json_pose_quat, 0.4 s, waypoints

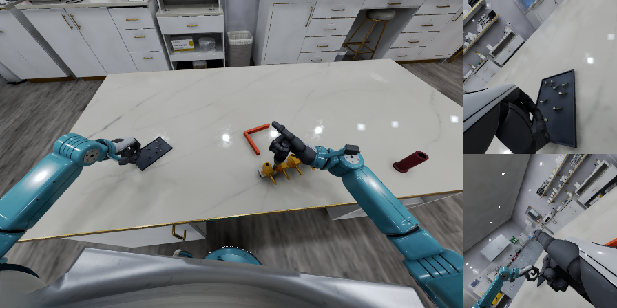R 416 -67 186, -50 86 6, 87 50 -1, 0, tips 66 95 79, 22 31 68, 5 29 66. L 460 410 22, 0 1 -100, -100 -9 0, 0, tips 18 -40 106, 19 -53 108, 7 -44 66. Base. Camera 162 7 533, 57 6 -82, 10 -100 0
{"right": {"position": [0.416, -0.067, 0.186], "rotation": [0.633, -0.344, -0.591, -0.362], "gripper": 0.000, "thumb": [0.066, 0.095, 0.079], "index": [0.022, 0.031, 0.068], "middle": [0.005, 0.029, 0.066]}, "left": {"position": [0.460, 0.410, 0.022], "rotation": [0.004, -0.738, 0.674, 0.004], "gripper": 0.000, "thumb": [0.018, -0.040, 0.106], "index": [0.019, -0.053, 0.108], "middle": [0.007, -0.044, 0.066]}, "base": [0.000, 0.000, 0.000]}

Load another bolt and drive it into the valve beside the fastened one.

{"right": {"position": [0.416, -0.067, 0.182], "rotation": [0.639, -0.343, -0.585, -0.363], "thumb": [0.064, 0.096, 0.079], "index": [0.022, 0.036, 0.060], "middle": [0.005, 0.035, 0.057]}, "left": {"rotation": [0.003, -0.738, 0.674, 0.004], "thumb": [0.018, -0.044, 0.104], "index": [0.019, -0.048, 0.105], "middle": [0.007, -0.044, 0.068]}}
